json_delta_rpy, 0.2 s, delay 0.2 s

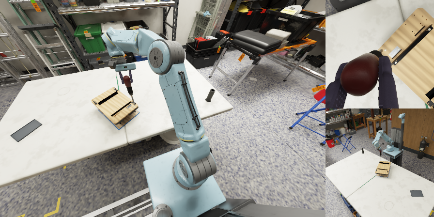R 533 194 315, -49 5 -87, 10 100 1, 34. Base. Camera 11 159 684, 59 -21 -78, -34 -94 0

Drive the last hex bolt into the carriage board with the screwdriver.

{"arm": {"position": {"x": -4.0, "y": -1.3, "z": -0.2}, "rotation": {"roll": 0.0, "pitch": -0.4, "yaw": 15.1}, "grip": 0.36}}
